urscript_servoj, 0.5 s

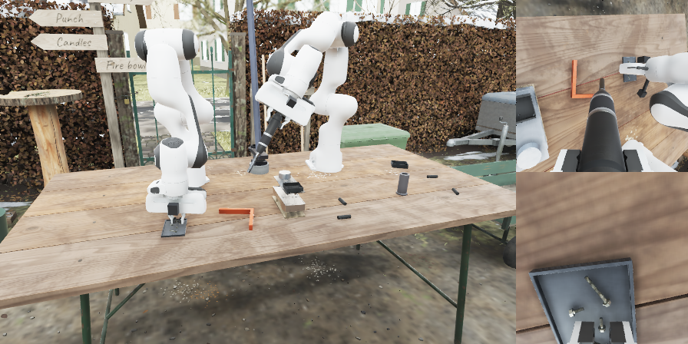R joints -19 20 5 150 -19 10 -158, 468 -441 29, -1 -3 -100, 30 95 -3, 12. L joints 62 -1 -15 127 33 28 10, 471 -88 353, 15 -54 -83, -22 -84 50, 33. Camera 1521 -467 575, -90 27 -34, 29 96 0
servoj([-0.3329, 0.3546, 0.0822, 2.6212, -0.3364, 0.1810, -2.7641]) # right
rq_move(218) # right
servoj([1.0773, -0.0258, -0.2672, 2.2138, 0.5824, 0.4924, 0.1780]) # left
rq_move(151) # left

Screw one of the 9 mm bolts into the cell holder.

servoj([-0.2957, 0.3928, 0.0408, 2.5882, -0.4130, 0.1685, -2.7926]) # right
servoj([1.0775, -0.0282, -0.2673, 2.2149, 0.5865, 0.4910, 0.1742]) # left
rq_move(182) # left
